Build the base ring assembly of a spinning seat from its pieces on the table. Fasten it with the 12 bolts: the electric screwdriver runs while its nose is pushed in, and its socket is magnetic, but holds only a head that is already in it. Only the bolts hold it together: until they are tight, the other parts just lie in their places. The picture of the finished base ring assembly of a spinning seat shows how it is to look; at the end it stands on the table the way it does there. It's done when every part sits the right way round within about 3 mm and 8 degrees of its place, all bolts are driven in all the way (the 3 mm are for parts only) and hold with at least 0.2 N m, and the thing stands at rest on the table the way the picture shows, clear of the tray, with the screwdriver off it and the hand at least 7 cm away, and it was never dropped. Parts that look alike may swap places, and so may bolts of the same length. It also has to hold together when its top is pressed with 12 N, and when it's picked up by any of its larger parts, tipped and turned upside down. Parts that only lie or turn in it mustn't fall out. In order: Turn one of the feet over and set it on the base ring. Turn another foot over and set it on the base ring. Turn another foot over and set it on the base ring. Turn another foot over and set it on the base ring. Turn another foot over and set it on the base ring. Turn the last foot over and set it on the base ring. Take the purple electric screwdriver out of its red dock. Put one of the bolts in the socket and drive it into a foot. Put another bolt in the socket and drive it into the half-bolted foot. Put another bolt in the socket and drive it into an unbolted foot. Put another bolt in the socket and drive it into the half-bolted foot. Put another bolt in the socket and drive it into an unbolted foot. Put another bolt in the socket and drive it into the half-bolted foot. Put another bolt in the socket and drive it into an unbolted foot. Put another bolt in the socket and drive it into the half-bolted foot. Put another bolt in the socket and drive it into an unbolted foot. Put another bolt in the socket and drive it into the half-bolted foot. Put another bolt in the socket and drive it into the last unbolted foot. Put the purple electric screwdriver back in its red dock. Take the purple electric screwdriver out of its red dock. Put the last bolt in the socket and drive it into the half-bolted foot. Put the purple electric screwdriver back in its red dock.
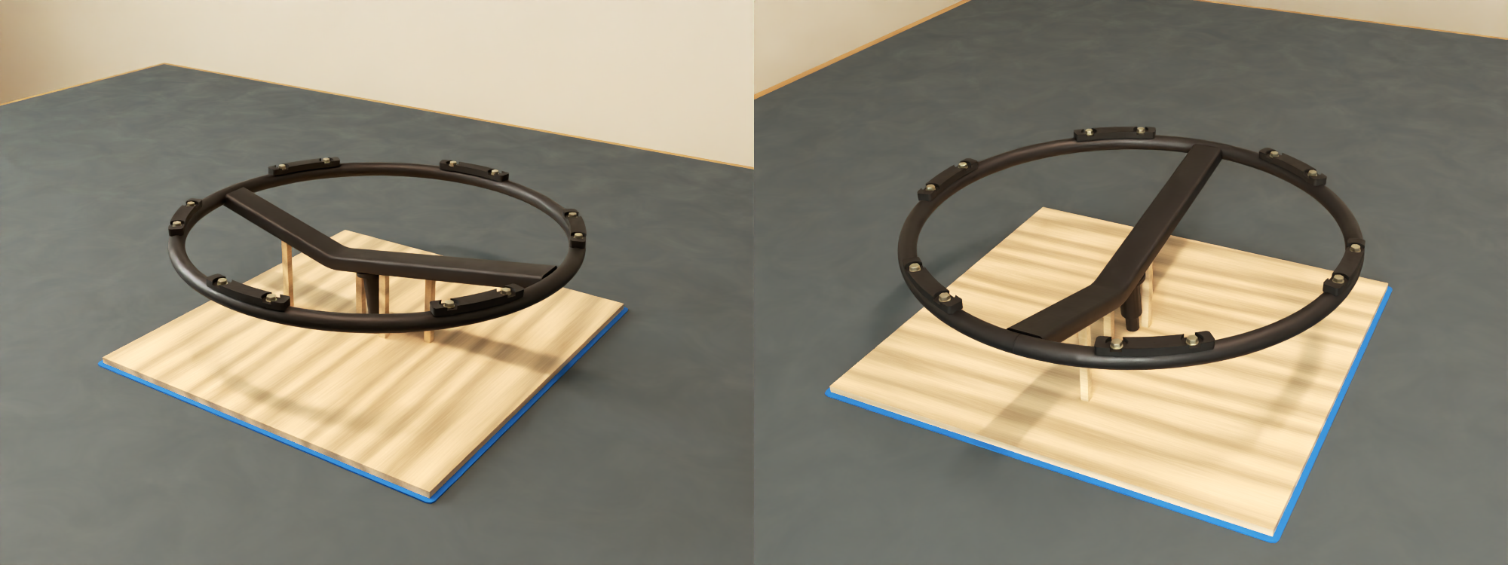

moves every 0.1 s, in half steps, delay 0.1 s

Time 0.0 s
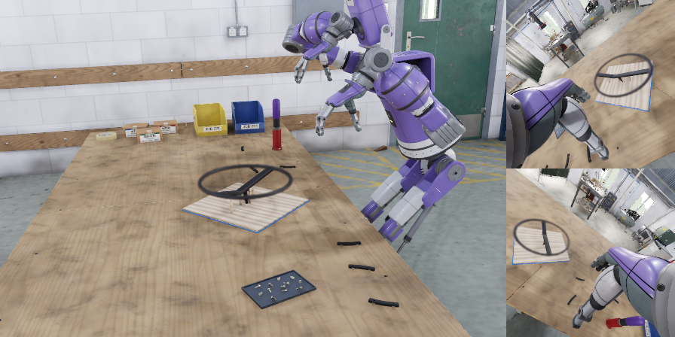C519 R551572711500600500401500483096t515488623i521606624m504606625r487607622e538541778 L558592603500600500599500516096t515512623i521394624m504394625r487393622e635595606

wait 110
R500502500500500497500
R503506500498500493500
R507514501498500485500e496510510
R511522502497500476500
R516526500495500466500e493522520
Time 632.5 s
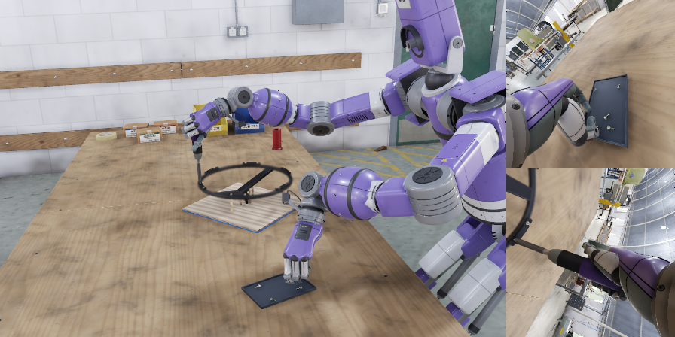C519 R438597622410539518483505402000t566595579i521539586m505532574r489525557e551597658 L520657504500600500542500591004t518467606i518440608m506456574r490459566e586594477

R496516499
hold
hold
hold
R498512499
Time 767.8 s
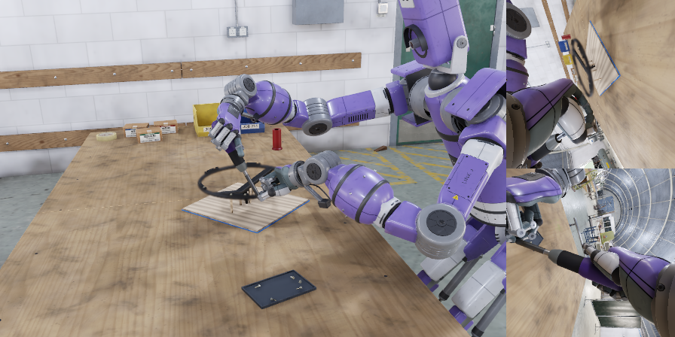C519 R470591549440572465531481407000t566595579i521539586m505531573r489524555e543588626 L498623550413549503491490401000t518460607i519448608m506455563r490456555e592617484

L499496502500502476500
L500498500499500477500
L500496500497500482500
L503498500498500487500
hold
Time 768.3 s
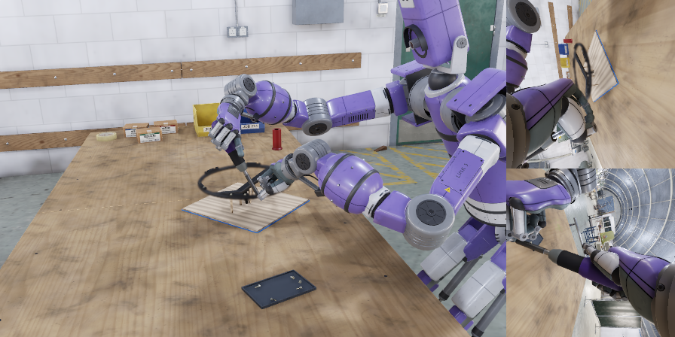C519 R470591549440572465531481407000t566595579i521539586m505531573r489524555e543588626 L498623550422563502489490401000t518460607i519448608m506455563r490456555e586612485

L500500500
hold
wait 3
Lt500494497i502509493
Lt500499500i500502499
Lt500501500i500499500
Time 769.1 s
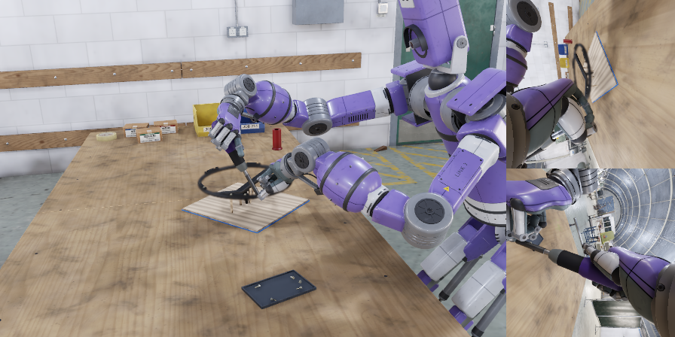C519 R470591549440572465531481407000t566595579i521539586m505531573r489524555e543588626 L498623550423563502489490401000t518461607i519448608m506455563r490456555e586612485

Lt500502500i500498500
Lt500503500i500497500
Lt500503500i500497500
Lt500507500i499492500m500501503r500501503
Li499494500m500502507r500503506
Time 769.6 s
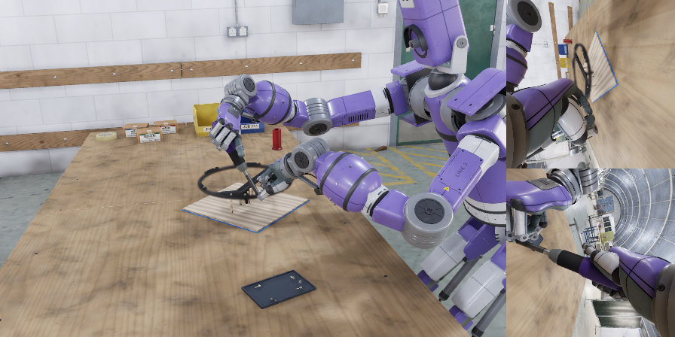C519 R470592549440572465531481407000t566595579i521539586m505531573r489524555e543588626 L498623550423563502489490401000t518464607i519445608m506455563r490456556e586612485

Lt499503500m500502507r500503506
Lt499499500m500500506r500502506
Lm500500505r500500505
Lm500500502
Lm500500502r500500502
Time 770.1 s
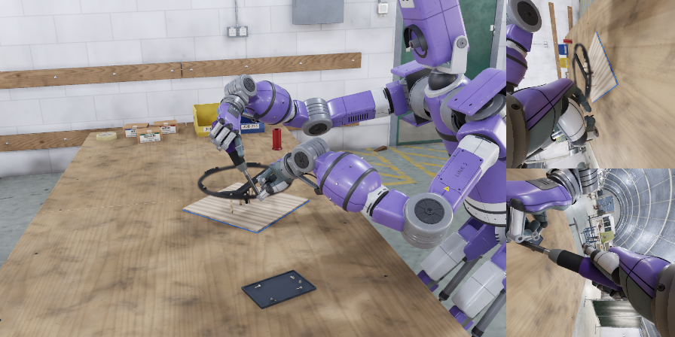C519 R470592549440572465531481407000t566595579i521539586m505531573r489524555e543588626 L498623550423564502489490401004t517467607i518440608m506457573r490460565e586612485

hold
hold
hold
hold
hold
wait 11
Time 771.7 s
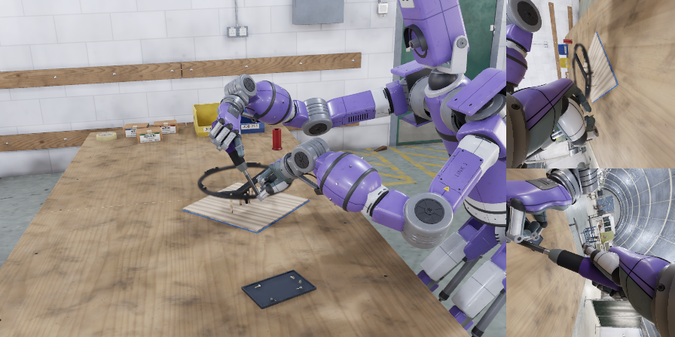C519 R470592549440572465531481407000t566595579i521539586m505531573r489524555e543588626 L498623550423564502489490401004t517467607i518440608m506457574r490460566e586612485

hold
hold
hold
hold
hold
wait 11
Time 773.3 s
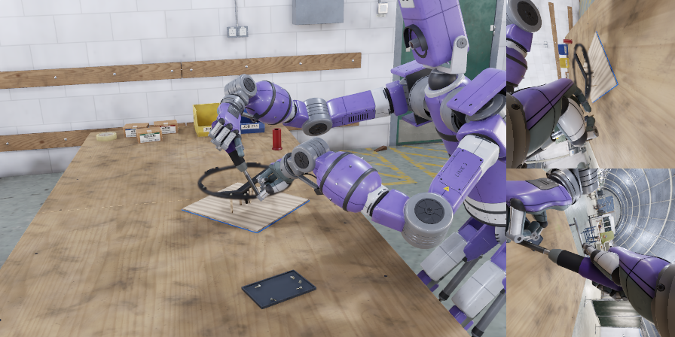C519 R470592549440572465531481407000t566595579i521539586m505531573r489524555e543588626 L498623550423564502489490401004t517467607i518440608m506457574r490460566e586612485

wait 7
R499496502 L503500500
R496490502 L508496499
R495482503 L517494499501498498500
R493474508 L525490496
R500474518500500500500e497484516 L525494487505492497500t500496500i500505500
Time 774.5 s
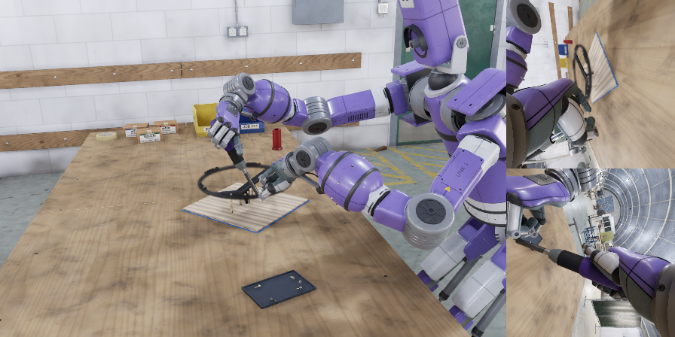C519 R469589549440572465531480407000t566595579i521539586m505531573r489524555e543586626 L500622550423564502490491401004t517467607i518440608m506457574r490460566e587612483

R512484537502498504500 L516504469509480492500
R528494562502496510500 L509516447516466485500t500496500i501506500
R542496582502496513500 L502524425521452479500i501506500
R550498595502494513500 L500532412525444474500i501505499
R552498599501494514500 L497536409527442473500t500498499
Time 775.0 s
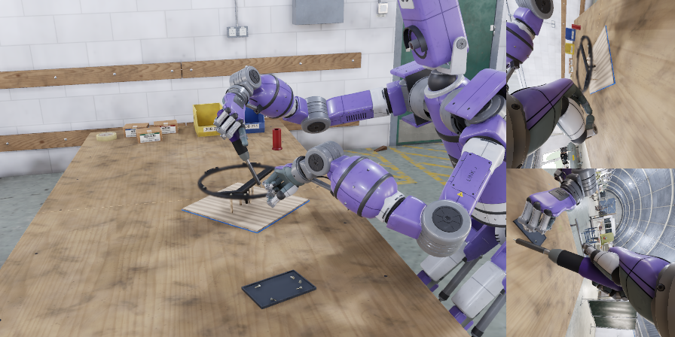C519 R475586563436568465534484407000t566595579i521539586m505531573r489524555e546592643 L504626537432573491517503401000t517462607i519447609m506457574r490460566e596615478

R550498600501494514500 L496538411527440473500t500496499
R550500600504494514500 L496538411527442473500t500496500
R552502604504492514500e557516596 L496538408527440473500t500496500
R556504603504492514500 L494540404527440473500t501498498i501504498
R553502597502494513500 L493542406525442474500t501494496i501508496m500500498r500500497
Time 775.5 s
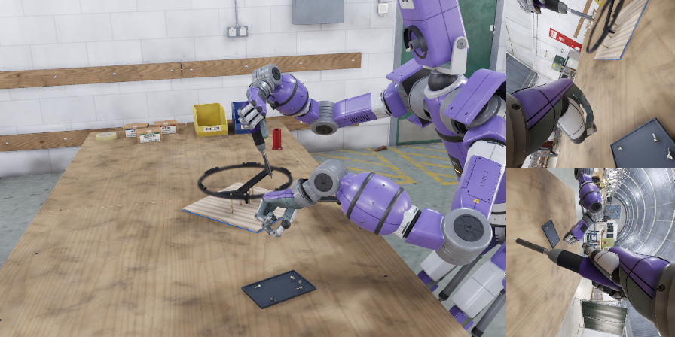C519 R488586589428558462541491409000t566595579i521539586m505531573r489524555e560598668 L504636513461590483566515426000t517459607i519448608m506457574r490460566e602618476

R554498596504494514500 L492542403527440473500t502490493i502511493m500500497
R553496597502494515500 L495542400525440471500t502488492i502511492m500500497r500500497
R552498599502494515500 L498540402525442471500m500500497r500500497
R550500600502494513500 L500542409524446476500m500500497
R552498599502492513500 L501546429519458482500t502488493m500500497r500500497
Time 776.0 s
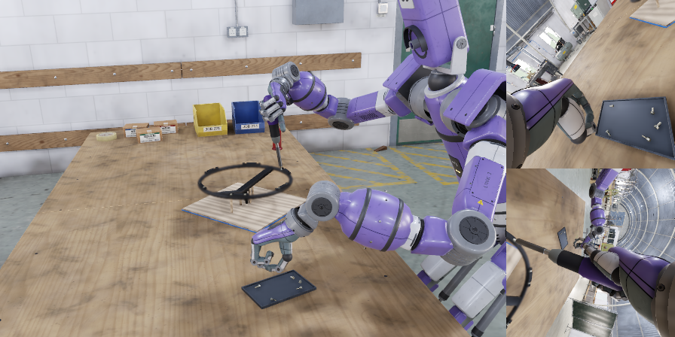C519 R501586614423548459546499411000t566595579i521540586m505531573r489525555e580598687 L504647488492599493596506473000t518460606i520450607m507456570r490460562e602618476

R550500592504494514500 L501544456511472488500m500500497r500499497
R543508581502494513500 L502540483m500500497
R534520559503496508500 L500528497i502511493m500500497r500499497
R519532530 L499514502m500500497r500499498
R508534509e521522497 L499504502m500499498r500499498
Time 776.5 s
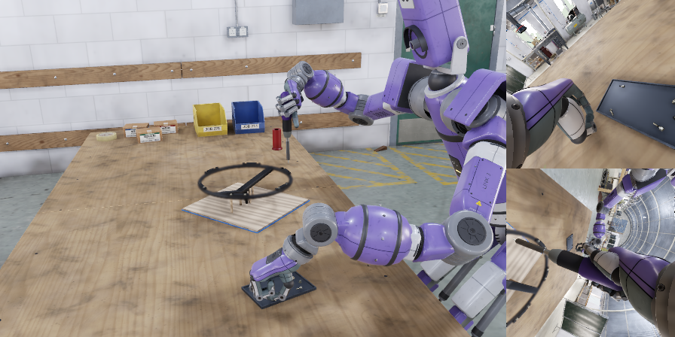C519 R512588633420541456550506414000t566595579i521540586m505531573r489525555e597601694 L504657481499600500599501490000t517460606i520450607m507456565r490459557e601619477

R500528503 Lm500499498r500499499
R496518502 Lm500499499r500499499
hold
hold
hold
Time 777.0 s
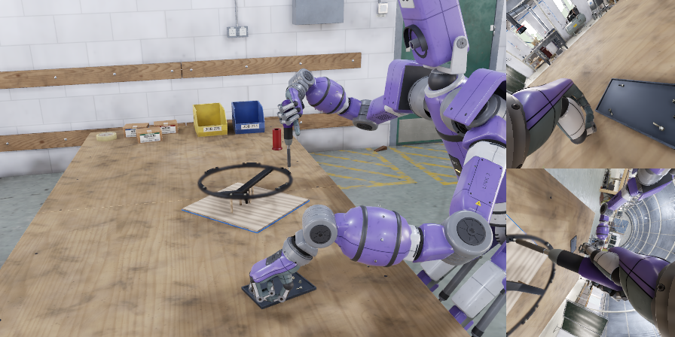C519 R512594634420541456550506414000t566595579i521540586m505531573r489525555e598603693 L504657481499600499599501489000t517460606i519450607m507455563r490457556e602619477

hold
hold
hold
hold
R502498501500500500500
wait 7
R500502500
R499508502
